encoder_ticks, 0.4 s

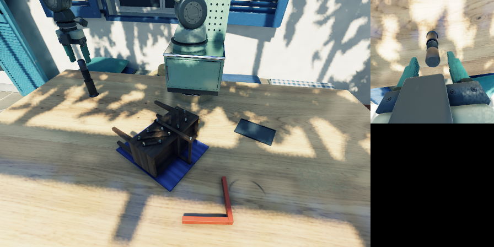R joints 72 40 -8 101 9 40 -86, 98 -516 189, 0 0 -100, 0 -100 0, 63. Camera 816 61 502, -74 -9 -66, -14 99 1
2871,2499,1951,3202,2147,2499,1072,63

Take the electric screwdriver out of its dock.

2877,2568,1958,3204,2167,2430,1054,44
